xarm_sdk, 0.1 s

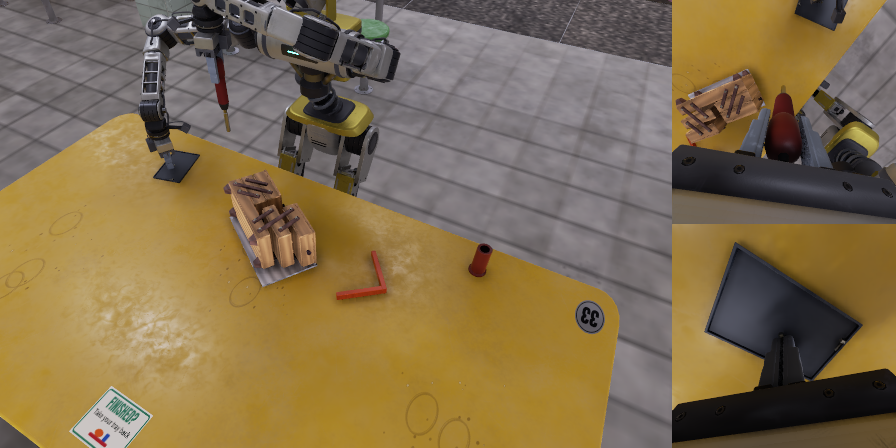R 351 -386 16, 0 0 -100, 55 84 0, 2. L 316 -125 397, 2 -2 -100, -94 -34 -1, 34. Base. Camera 1148 668 1008, -60 -32 -73, -47 88 0
right.set_servo_cartesian([350.6, -386.0, 15.8, 179.9, -0.2, 146.8])
right.set_gripper_position(14)
left.set_servo_cartesian([316.0, -124.7, 396.6, -179.4, -1.7, -70.1])
left.set_gripper_position(265)
base.move(0.0, 0.0, 0.0)

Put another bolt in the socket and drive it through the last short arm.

right.set_servo_cartesian([349.3, -383.4, 31.8, 180.1, -0.9, 146.8])
right.set_gripper_position(0)
left.set_servo_cartesian([315.7, -124.5, 397.8, -179.4, -1.7, -70.0])
left.set_gripper_position(3)
